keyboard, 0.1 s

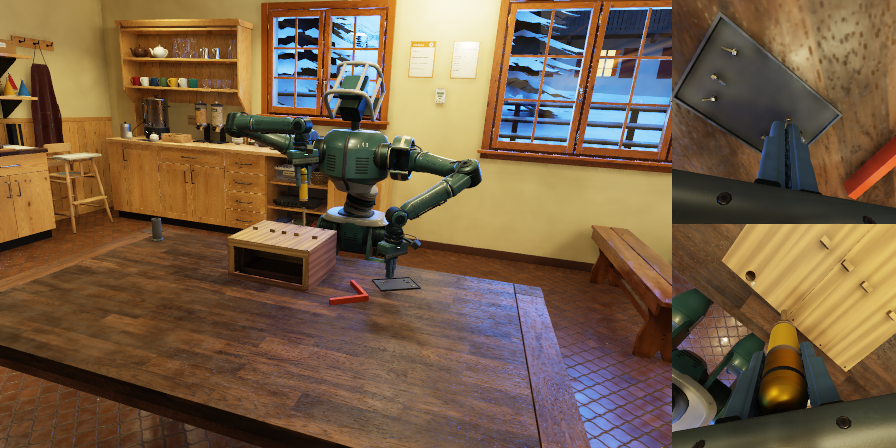R -110 288 1596, 5 100 1, -81 4 -58, 31. L 215 564 1403, -2 100 1, -76 -1 -65, 2. Base. Camera 1369, 1 27 96, 100 -5 0

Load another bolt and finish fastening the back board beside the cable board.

R> a12 f1 l4 x31 L> a7 r8 w2 i1 e8 j2 x1
